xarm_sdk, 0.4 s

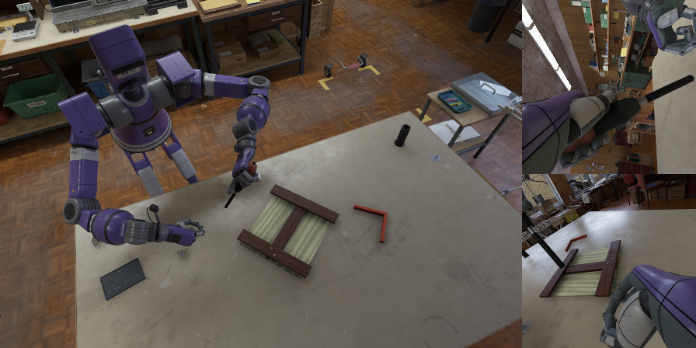R 543 -50 145, -41 66 -63, 91 35 -22, 0, tips 18 40 106, 20 52 108, 6 45 64, -10 42 58. L 644 144 301, 83 1 -56, -27 89 -38, 0, tips 65 -96 78, 21 -30 74, 5 -26 66, -11 -25 62. Base. Camera 1135 -140 1119, -52 33 -79, 59 80 -5
right.set_servo_cartesian([543.0, -50.4, 145.4, -160.4, -48.3, 96.1])
right.set_gripper_position(0)
right.move_thumb(17.9, 39.6, 106.0)
right.move_index(19.6, 52.0, 107.8)
right.move_middle(6.3, 44.6, 64.3)
right.move_ring(-10.0, 42.3, 57.6)
left.set_servo_cartesian([644.0, 144.2, 300.5, -145.9, 47.4, -136.8])
left.set_gripper_position(0)
left.move_thumb(65.5, -95.9, 78.1)
left.move_index(21.3, -30.3, 73.8)
left.move_middle(5.1, -26.1, 66.4)
left.move_ring(-11.0, -25.4, 61.7)
base.move(0.0, 0.0, 0.0)

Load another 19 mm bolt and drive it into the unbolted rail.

right.set_servo_cartesian([554.0, -2.6, 150.1, -141.6, -59.1, 72.5])
right.set_gripper_position(3)
right.move_thumb(18.2, 42.5, 104.6)
right.move_index(19.9, 49.8, 106.2)
right.move_middle(6.3, 44.8, 64.9)
right.move_ring(-10.0, 42.2, 57.8)
left.set_servo_cartesian([643.3, 135.2, 288.3, -143.4, 44.1, -136.1])
left.move_thumb(64.5, -95.6, 79.4)
left.move_index(21.4, -30.2, 69.8)
left.move_middle(5.2, -29.0, 61.5)
left.move_ring(-11.1, -28.5, 56.7)
